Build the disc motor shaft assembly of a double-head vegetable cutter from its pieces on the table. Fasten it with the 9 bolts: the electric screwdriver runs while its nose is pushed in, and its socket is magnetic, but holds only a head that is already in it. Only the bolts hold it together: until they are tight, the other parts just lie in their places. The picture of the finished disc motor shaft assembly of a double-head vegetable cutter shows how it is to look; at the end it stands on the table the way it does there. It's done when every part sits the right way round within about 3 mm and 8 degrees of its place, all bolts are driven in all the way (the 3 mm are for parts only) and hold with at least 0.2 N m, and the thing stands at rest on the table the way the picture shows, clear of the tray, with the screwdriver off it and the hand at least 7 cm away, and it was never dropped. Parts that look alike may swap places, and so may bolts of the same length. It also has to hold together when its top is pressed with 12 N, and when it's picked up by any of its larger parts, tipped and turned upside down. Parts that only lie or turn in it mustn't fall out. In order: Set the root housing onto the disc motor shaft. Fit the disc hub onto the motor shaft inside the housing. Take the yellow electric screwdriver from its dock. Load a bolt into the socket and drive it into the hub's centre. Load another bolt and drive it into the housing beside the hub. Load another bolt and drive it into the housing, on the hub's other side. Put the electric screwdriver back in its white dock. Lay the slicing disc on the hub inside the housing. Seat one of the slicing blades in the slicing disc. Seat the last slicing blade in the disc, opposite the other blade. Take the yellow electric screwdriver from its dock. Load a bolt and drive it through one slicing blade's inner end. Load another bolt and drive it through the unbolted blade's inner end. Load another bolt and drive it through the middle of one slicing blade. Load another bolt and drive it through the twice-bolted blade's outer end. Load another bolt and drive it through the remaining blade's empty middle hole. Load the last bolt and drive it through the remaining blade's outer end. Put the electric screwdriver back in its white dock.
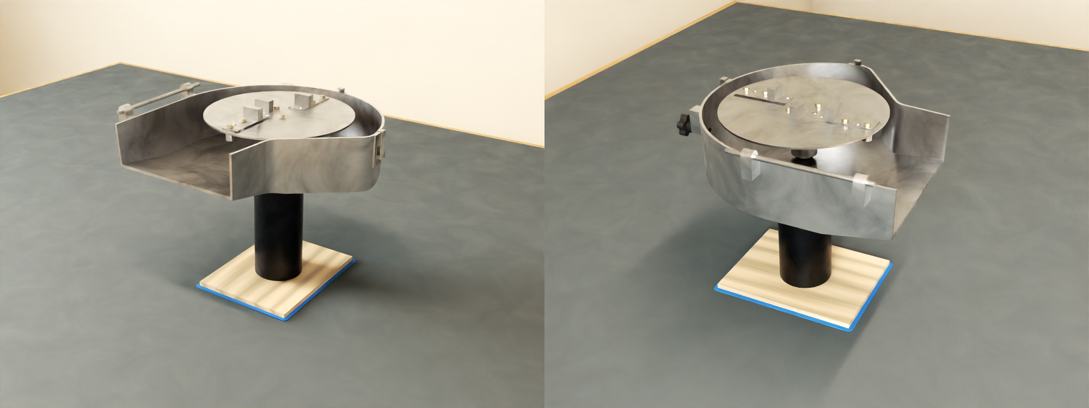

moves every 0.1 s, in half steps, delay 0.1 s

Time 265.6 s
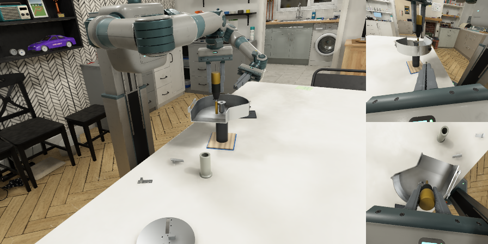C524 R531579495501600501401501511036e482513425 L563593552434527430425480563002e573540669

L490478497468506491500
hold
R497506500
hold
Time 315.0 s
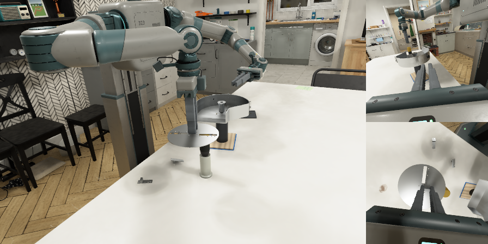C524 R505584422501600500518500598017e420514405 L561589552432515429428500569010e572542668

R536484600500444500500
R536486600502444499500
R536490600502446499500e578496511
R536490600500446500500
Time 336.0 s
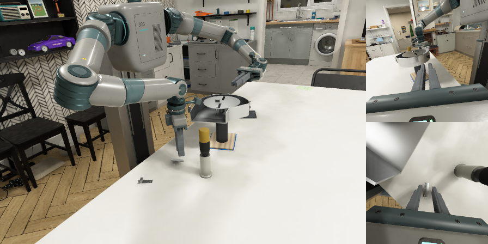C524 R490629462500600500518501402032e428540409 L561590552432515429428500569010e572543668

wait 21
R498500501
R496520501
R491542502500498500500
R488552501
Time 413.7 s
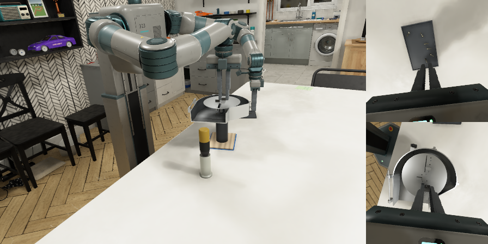C524 R539586490499600500596501471017e482529427 L592633566500600500521500598010e586535646

R466518508 L488524504500484500500
R469516506 L491518502
R480512503 L496508501
R490510500
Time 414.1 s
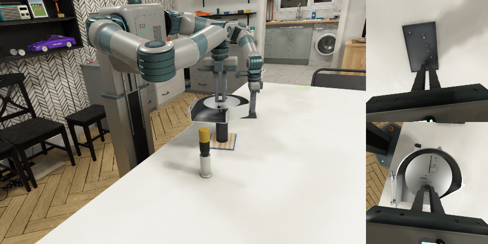C524 R535588491500600500596500471017e481531426 L590636567500600500515500599010e585537646

R496506501 L498502501
R497502502 L498504501
R495500504 L497506500
R494500502 L497506500
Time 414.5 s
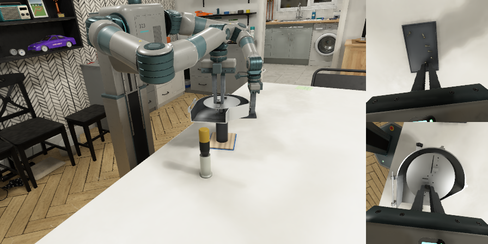C524 R534590491499600500596501471017e480532426 L590637567500600500514500599010e585538646

L497504500
R496500498 L497502500
R498500497 L497502500
R500500497 L497502500
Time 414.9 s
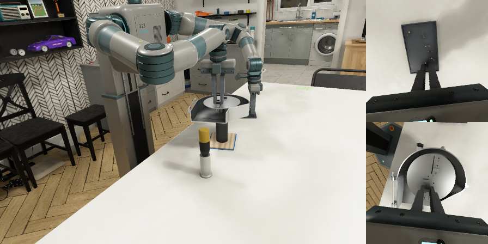C524 R533590491499600500596501471017e480532426 L590638567500600500514500599010e585538646

R499500498 L497502500
R498500501
hold
hold
hold
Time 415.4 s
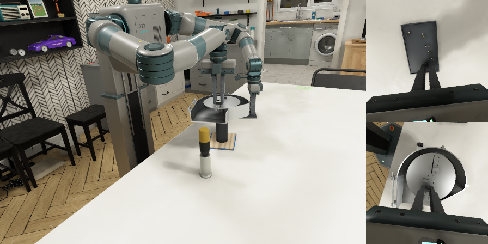C524 R533590491499600500596501471017e480532426 L590639567500600500514500599011e585539645

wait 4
L497500500500500500489
R497500500
hold
hold
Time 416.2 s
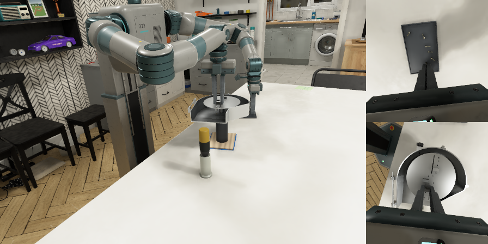C524 R533591491499600500596501471017e480532426 L590638567500600500514500599002e585539645

R497502500
hold
L498496501
L498486501
L497472500498498501500
L492454496493492508500
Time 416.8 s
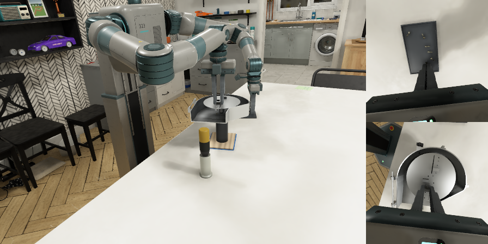C524 R533591491499600500596501471017e480532426 L590638567500600500514500599002e585539646

L486446491485486517500
L475442487476476528500
L468440481470470536500
L464440480467466543500
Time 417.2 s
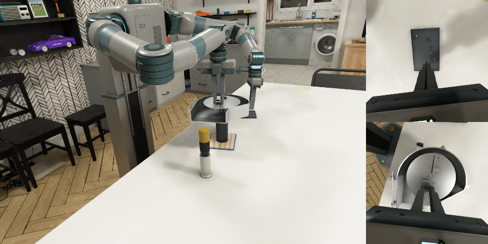C524 R533591491499600500596501471017e480532426 L588630566491599491505509599002e584536650

L463440478467464545500
L460440478469466549500
L460438478470466550500
L457438477472468552500
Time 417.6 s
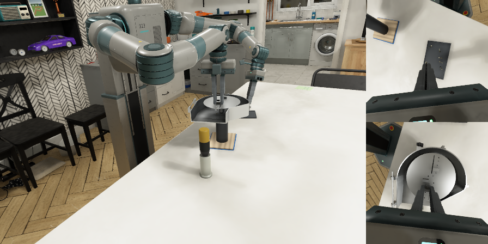C524 R533591491499600500596501471017e480532426 L582620562470591470481525595002e580534660

L459438476474468552500
L456438476476470554500
L457438477477474555500
L456438478477476558500
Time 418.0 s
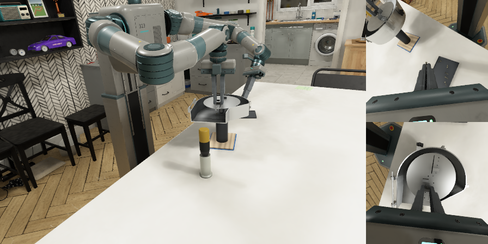C524 R533591491499600500596501471017e480532426 L575611559453574452457528586002e576535666

L456438478478478560500e487518510
L456438478481478560500
L457436477482480562500
L459436479483484563500
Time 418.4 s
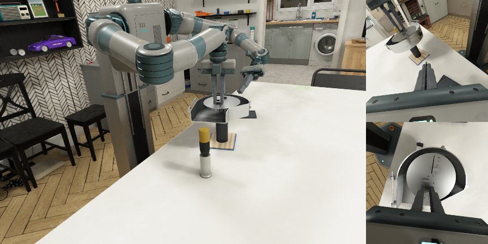C524 R533591491499600500596501471017e480532426 L568601555439549437438520576002e574537669

L460438480483488561500
L466446485487492553500
L474460489490494540500
L482476493
